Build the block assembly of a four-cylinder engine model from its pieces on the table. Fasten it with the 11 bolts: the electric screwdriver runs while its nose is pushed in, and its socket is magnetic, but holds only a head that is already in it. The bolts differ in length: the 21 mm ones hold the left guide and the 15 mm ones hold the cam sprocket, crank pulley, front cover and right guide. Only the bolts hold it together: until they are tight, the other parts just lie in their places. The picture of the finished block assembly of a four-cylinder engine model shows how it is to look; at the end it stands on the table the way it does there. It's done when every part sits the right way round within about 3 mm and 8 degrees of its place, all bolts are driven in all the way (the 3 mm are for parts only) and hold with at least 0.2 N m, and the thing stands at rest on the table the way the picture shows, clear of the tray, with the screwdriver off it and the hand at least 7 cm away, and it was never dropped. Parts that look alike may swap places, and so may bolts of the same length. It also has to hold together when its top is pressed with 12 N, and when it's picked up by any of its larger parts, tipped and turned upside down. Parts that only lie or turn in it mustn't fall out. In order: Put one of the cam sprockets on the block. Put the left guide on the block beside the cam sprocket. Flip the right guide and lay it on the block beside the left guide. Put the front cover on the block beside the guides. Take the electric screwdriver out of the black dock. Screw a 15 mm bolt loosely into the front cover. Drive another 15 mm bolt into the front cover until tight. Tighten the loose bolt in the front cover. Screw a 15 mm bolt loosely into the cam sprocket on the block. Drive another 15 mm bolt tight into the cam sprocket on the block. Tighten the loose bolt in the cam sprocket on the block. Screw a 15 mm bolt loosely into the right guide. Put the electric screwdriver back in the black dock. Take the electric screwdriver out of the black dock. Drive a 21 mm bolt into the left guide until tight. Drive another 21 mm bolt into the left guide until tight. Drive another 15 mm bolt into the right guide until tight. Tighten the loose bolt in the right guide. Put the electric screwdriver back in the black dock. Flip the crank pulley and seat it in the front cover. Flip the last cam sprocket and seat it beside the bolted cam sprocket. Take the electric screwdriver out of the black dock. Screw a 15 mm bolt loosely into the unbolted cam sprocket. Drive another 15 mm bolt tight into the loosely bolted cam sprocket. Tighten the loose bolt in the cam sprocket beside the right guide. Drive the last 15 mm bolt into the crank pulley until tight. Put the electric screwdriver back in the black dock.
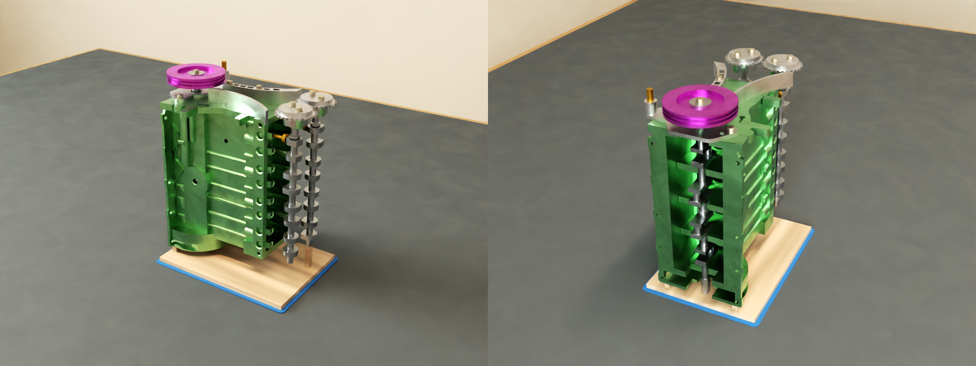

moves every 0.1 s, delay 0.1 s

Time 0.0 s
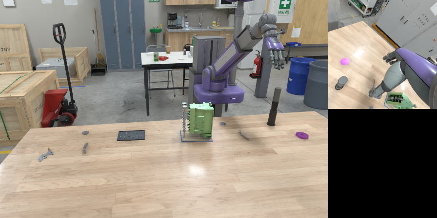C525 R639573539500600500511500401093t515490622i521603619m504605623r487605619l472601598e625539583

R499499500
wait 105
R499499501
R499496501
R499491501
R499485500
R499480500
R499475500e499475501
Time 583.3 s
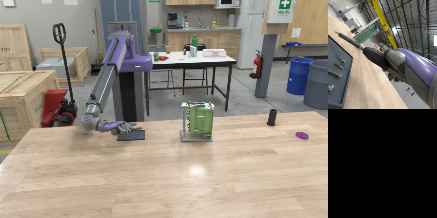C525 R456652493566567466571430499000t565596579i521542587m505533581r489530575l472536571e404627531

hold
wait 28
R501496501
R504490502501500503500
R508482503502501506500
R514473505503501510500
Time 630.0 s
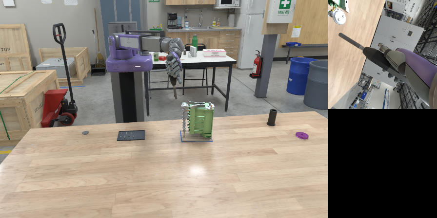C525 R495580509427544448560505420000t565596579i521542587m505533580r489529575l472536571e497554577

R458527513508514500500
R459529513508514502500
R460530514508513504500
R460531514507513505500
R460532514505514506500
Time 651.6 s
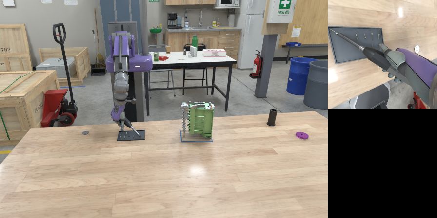C525 R442657544529582550436556447000t565596579i521542587m505533580r489529574l472536571e439594560

R501499498
R501499499
R501499500
R501499500
R501499499
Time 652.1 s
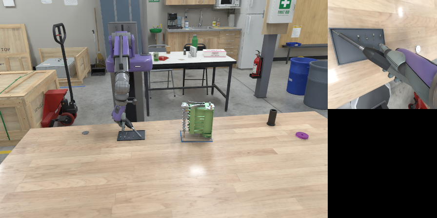C525 R443658543530582549436555447000t565596579i521542587m505533580r489529574l472536571e440594560

hold
R500498500
R500498500
hold
hold
hold
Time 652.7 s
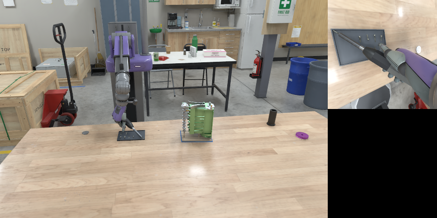C525 R444658543530582549436555447000t565596579i521542587m505533580r489529574l472536571e440595559

hold
hold
hold
hold
R499499501
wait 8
R500498500
R500499500
R500498500500500501500
R500497499501500501500
R499498499498498503500
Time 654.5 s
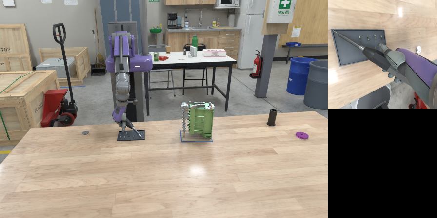C525 R444658543530582549436555447000t565596579i521542587m505533580r489529574l472536571e440595559

R497500498492494507500
R496501498488492509500
R497502497487491510500
R497502497487491510500
R496501497486491510500
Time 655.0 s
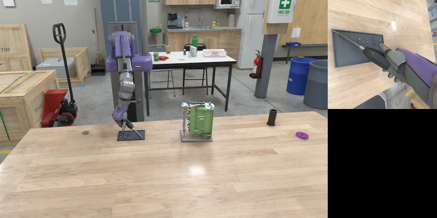C525 R442659541515591539436539433000t565596579i521542587m505533580r489529574l472536571e444595565

R497501496486491510500
R497500496486491511500
R497500496486491510500
R497500496486491510500
R497500496486491510500
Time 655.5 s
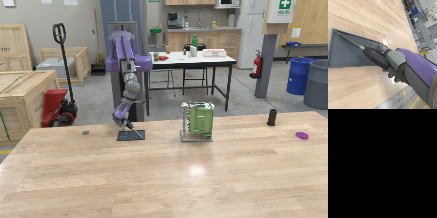C525 R439660538495598517443511419000t565597579i521542587m505533580r489529574l472536571e448599576

R497499496486491510500
R497499496486491510500
R497499496486491510500
R498498496486491510500
R498498496486491510500
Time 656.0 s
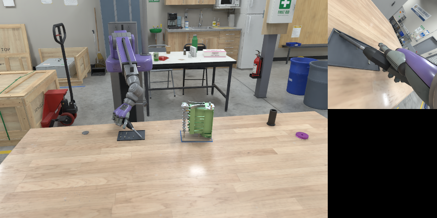C525 R436660534477597492456483412000t565597579i521542587m505533580r489529574l472536571e450605586

R498497496486491510500
R497497497486491510500
R498497497486491510500
R498497497486492510500
R498497496486492510500
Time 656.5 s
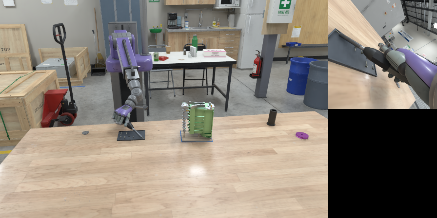C525 R435659531463586464475453415000t565596579i521542587m505533580r489529574l472536571e450616595

R498497496486492510500
R499496496486492510500
R499496497486492510500
R499498498489494507500
R499502499493497502500
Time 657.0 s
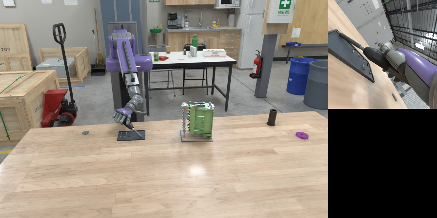C525 R434657528457568441494433426000t565596579i521542587m505533580r489529574l472536571e448626599

R499504501496499498500
R499504501498500497500
R500503500499500498500
R500501500
hold
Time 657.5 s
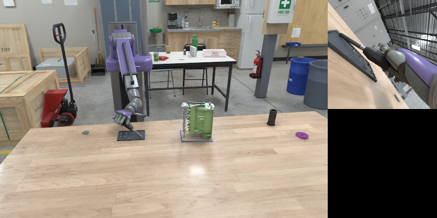C525 R434659528459567437493429430000t565596579i521542587m505533580r489529574l472536571e447629600

hold
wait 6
R499495502
R497490503
R495485504
R494482504
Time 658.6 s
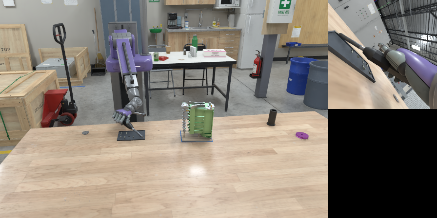C525 R434657529459567437493429429000t565596579i521542587m505533580r489529574l472536571e447628600

R496486503
R498492502500500499500
hold
hold
hold
hold
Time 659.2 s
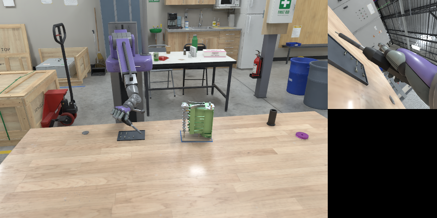C525 R432653529459567437493429429000t565596579i521542587m505533580r489529574l472536571e445624602

hold
hold
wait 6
R499498501501500499500
hold
hold
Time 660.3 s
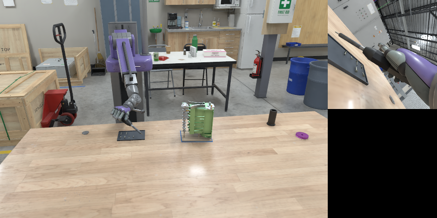C525 R432653529460567438493430429000t565596579i521542587m505533580r489529574l472536571e445624602

hold
hold
hold
hold
hold
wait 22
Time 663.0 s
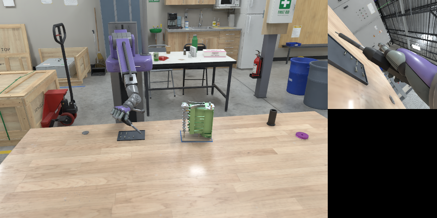C525 R432653529460567438493430429000t565596579i521542587m505533580r489529574l472536571e445624602

hold
R502494499
R506488496501499501500
R512481492503497503500
R517476488505496505500
R523470486505494507500
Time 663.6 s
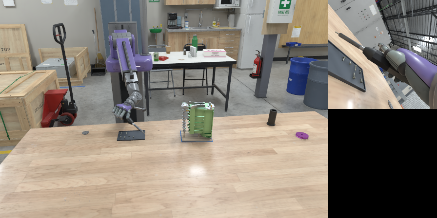C525 R437647526459568439498432426000t565596579i521542587m505533580r489529574l472536571e448618599

R527464483505493508500
R529461482505493509500
R530460480505493509500
R530459481504492510500
R529459483504492510500
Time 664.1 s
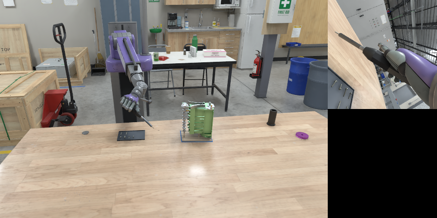C525 R450631518455566440515440422000t565596579i521542587m505533580r489529574l472536571e455605593

R530459485503493510500
R530457485502493510500
R530457485502493511500
R530458485502494511500
R530459487502495511500
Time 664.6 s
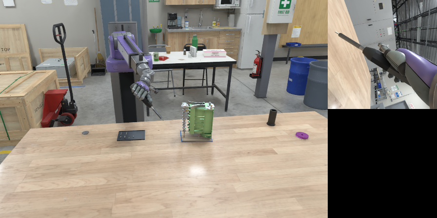C525 R466608509449559438537450422000t565596579i521542587m505533580r489529574l472536571e468585584

R530459489502495512500
R531460491503495512500
R534460493503495512500
R536461495504495512500
R538463496505495513500
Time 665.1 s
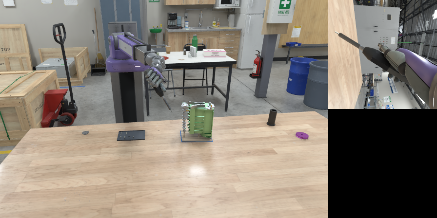C525 R483589504442551436553464423000t565596579i521542587m505533580r489529574l472536571e483569579

R539466498506495513500
R541468500507495513500
R545473502508494513500
R548478503510493513500
R550485504511493513500
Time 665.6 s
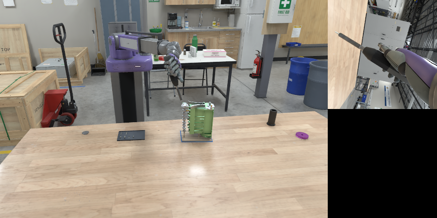C525 R505575503436544437566488426000t565596579i521542587m505533580r489529574l472536571e502554575

R550491505511492513500
R546499504511492511500
R541504504511493509500
R533510502510494507500
R524514501508495505500
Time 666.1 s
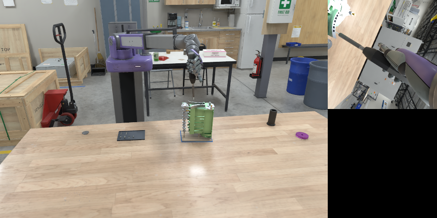C525 R527576504435543437574515434000t565596579i521542587m505533580r489529574l472536571e522548572

R513515501505497502500
R505513501
R500509501
hold
R498499501501500500500
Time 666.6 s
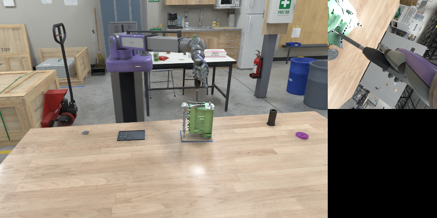C525 R531582504436544437575519437000t565596579i521542587m505533580r489529574l472536571e525553571

hold
hold
R499498501
hold
hold
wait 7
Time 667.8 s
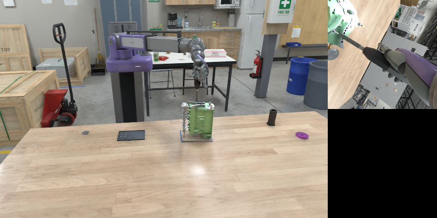C525 R531582504436544437575520437000t565596579i521542587m505533580r489529574l472536571e525552570

hold
hold
hold
hold
hold
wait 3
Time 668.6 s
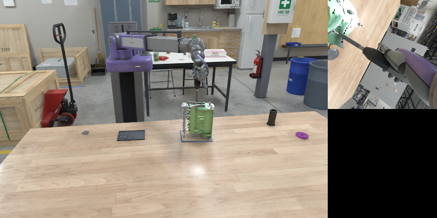C525 R531582504436544437575520437000t565596579i521542587m505533580r489529574l472536571e525552570

hold
hold
hold
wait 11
R498501502
R498502503
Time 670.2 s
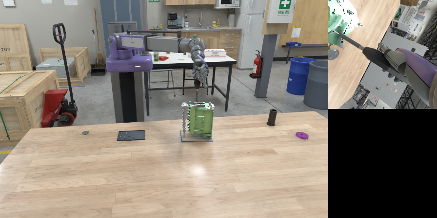C525 R531583504436544437575520437000t565596579i521542587m505533580r489529574l472536571e525553570

R498502503
hold
R499499501
R499498500
hold
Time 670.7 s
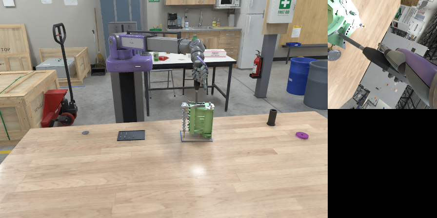C525 R531584504436544437575520437000t565596579i521542587m505533580r489529574l472536571e525554571

R498498500
R498499500
hold
R499499500
hold
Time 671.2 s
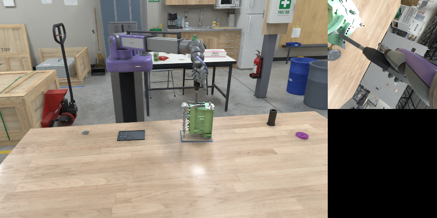C525 R530584504436544437575520437000t565596579i521542587m505533580r489529574l472536571e524554570

R499498500
R499498500
R499499500
R499499501
R499499502
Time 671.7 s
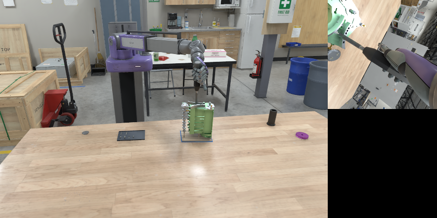C525 R530585503436544437575520437000t565596579i521542587m505533580r489529574l472536571e524555570

R499498503
R499498503
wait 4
R499498501
hold
hold
hold
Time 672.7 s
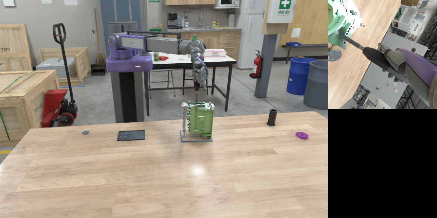C525 R530585504436544437575520437000t565596579i521542587m505533580r489529574l472536571e524555570

R499498502500499500500
R500497505498499500500
R500497507496500500500
R500496508495500500500
R500496507495500500500
R500496507496499501500
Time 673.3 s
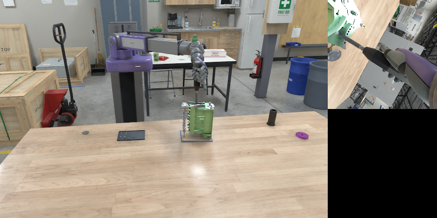C525 R531584506436539434575517436000t565596579i521542587m505533580r489529574l472536571e524557574

R500497507496499501500
R500497508496500500500
R500497508495500500500
R500497507495500501500
R500498506
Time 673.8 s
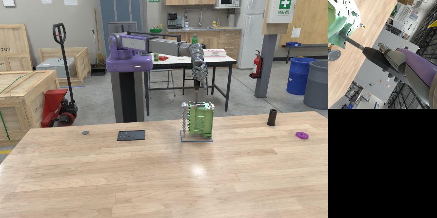C525 R531583509436532431576513436000t565596579i521542587m505533580r489529574l472536571e525560579

R500499504498500500500
hold
R499500502
hold
R499500501
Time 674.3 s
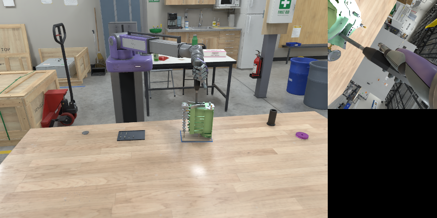C525 R532584510435531430576512435000t565596579i521542587m505533580r489529574l472536571e525561580

R499500501
R499498501
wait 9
R499498501500501500500
hold
hold
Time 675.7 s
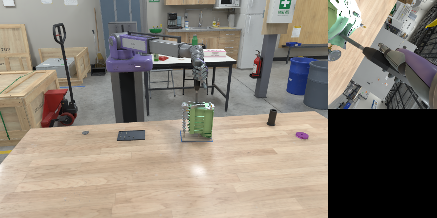C525 R532584510435530430575512435000t565596579i521542587m505533580r489529574l472536571e525561580

R499498501500500499500
R499499502
hold
R499498502
hold
R498498501
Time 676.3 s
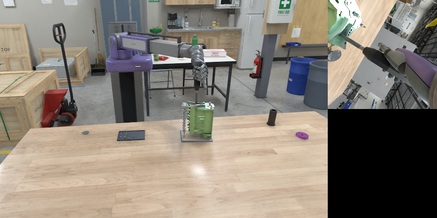C525 R532584510435530430575511435000t565596579i521542587m505533580r489529574l472536571e525561580

hold
R498499500
hold
R499498499
hold
R500498500
